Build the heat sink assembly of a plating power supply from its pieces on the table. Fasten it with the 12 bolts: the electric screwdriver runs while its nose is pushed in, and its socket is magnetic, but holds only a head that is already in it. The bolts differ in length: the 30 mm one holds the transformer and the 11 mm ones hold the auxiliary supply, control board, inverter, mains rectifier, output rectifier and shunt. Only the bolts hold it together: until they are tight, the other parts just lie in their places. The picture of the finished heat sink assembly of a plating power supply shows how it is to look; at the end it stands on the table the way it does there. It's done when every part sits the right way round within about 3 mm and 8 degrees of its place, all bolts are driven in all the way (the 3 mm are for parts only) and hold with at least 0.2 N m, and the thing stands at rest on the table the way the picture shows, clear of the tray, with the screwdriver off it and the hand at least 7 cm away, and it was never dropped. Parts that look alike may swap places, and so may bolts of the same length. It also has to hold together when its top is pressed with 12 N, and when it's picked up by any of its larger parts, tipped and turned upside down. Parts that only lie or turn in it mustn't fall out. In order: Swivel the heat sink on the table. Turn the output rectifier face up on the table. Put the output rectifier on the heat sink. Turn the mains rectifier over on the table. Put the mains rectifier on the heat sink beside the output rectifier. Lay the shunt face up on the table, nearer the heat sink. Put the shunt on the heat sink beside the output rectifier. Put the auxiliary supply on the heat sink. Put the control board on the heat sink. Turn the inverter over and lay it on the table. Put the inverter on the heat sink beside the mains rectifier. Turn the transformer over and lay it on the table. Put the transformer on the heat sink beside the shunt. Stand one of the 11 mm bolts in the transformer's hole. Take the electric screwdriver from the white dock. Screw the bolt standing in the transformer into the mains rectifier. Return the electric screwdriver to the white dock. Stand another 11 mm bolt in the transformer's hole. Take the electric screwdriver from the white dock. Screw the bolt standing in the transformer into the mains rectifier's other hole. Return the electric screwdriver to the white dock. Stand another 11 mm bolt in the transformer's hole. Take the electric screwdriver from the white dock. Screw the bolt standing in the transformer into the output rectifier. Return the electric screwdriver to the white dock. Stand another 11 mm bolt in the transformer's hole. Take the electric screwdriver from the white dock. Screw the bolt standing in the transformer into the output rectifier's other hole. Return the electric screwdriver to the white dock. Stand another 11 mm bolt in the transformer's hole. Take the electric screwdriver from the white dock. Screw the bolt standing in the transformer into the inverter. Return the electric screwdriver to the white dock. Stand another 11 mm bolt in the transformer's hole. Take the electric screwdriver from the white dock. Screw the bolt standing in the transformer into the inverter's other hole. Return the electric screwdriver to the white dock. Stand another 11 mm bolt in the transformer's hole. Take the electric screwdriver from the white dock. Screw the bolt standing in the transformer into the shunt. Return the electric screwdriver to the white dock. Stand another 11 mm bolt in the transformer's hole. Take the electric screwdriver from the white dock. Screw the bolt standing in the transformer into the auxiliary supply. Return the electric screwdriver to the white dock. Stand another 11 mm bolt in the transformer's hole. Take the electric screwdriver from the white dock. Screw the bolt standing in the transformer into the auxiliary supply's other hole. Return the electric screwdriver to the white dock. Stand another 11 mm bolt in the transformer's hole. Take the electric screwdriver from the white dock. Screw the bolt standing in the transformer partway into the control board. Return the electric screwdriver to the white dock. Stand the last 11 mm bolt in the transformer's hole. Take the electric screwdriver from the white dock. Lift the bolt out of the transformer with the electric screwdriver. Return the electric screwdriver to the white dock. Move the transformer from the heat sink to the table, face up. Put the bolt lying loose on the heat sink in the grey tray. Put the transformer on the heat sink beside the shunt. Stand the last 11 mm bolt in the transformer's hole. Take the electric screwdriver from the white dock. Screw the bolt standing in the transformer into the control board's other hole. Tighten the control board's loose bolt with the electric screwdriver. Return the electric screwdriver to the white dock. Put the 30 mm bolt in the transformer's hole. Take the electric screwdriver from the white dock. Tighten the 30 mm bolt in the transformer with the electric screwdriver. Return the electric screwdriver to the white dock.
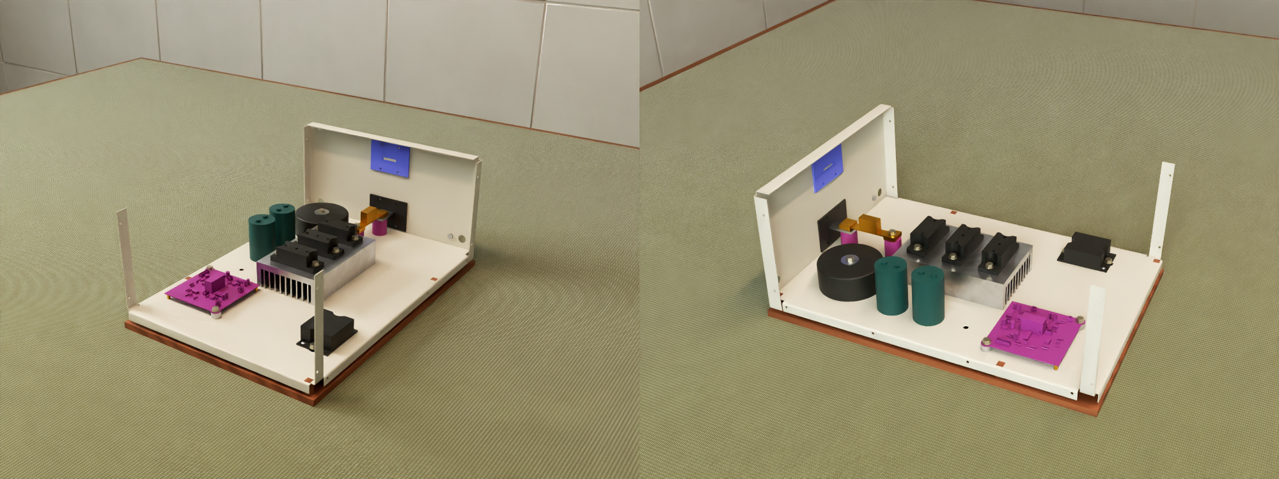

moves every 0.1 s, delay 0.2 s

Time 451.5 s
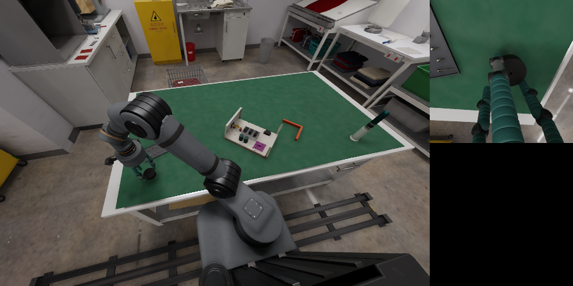C553 R417666334496600500592504461064e464557317

R518499510501495512500
R512500508501497511500
R512500508501496511500
R514499509501496511500
